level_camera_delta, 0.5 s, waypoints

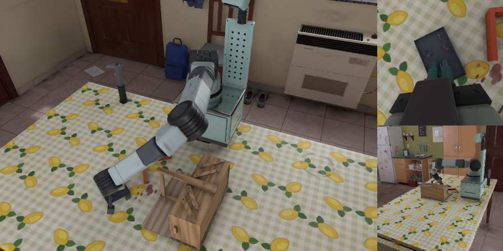R -315 945 748, -19 82 54, 94 0 33, 13. Camera 1735, -1 64 76, 100 2 0

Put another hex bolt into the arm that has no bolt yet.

R500510499500501500487
